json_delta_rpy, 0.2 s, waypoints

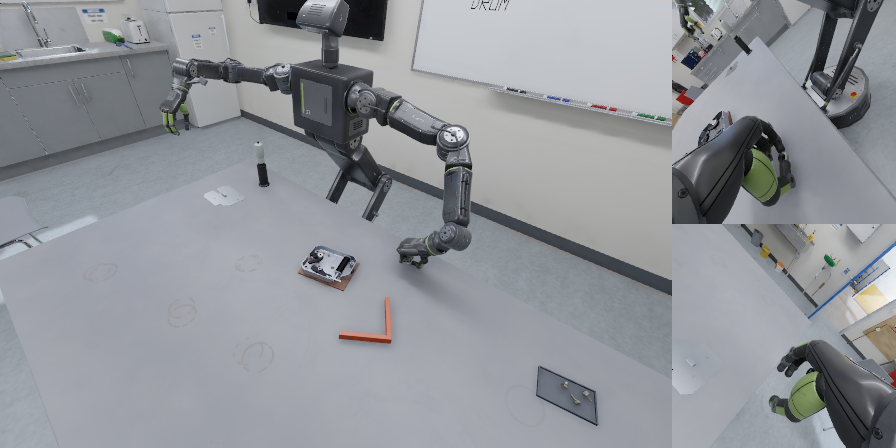R 466 -378 244, 0 0 -100, 97 25 0, 37, tips 15 21 124, 24 73 125, 6 73 125, -10 40 66, -21 39 59. L 257 566 -5, 1 -3 -100, 0 100 -3, 4, tips 18 -34 105, 18 -61 107, 6 -45 63, -10 -43 56, -22 -42 51. Base. Camera 945 834 714, -59 -50 -63, -66 75 2

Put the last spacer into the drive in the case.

{"right": {"position": {"x": 0.0, "y": 0.2, "z": 0.1}, "thumb": {"thumb_x": 0.2, "thumb_y": -0.5, "thumb_z": 0.0}, "index": {"index_x": -0.4, "index_y": 0.9, "index_z": 0.8}, "middle": {"middle_x": 0.0, "middle_y": 0.1, "middle_z": 0.0}, "ring": {"ring_x": 0.0, "ring_y": -0.1, "ring_z": -0.3}, "little": {"little_x": 0.2, "little_y": 0.1, "little_z": -0.5}}, "left": {"position": {"x": -0.4, "y": 0.9, "z": 2.1}, "rotation": {"roll": 0.1, "pitch": 0.0, "yaw": 0.0}, "grip": 0.00, "thumb": {"thumb_x": 0.8, "thumb_y": -4.9, "thumb_z": -1.7}, "index": {"index_x": 0.7, "index_y": 4.6, "index_z": -1.7}, "middle": {"middle_x": 0.0, "middle_y": 0.2, "middle_z": 0.6}, "ring": {"ring_x": -0.2, "ring_y": 0.6, "ring_z": 0.5}, "little": {"little_x": 0.6, "little_y": 0.7, "little_z": 0.3}}, "base": {"forward": 0.0, "left": 0.1, "turn_left": 0.0}}
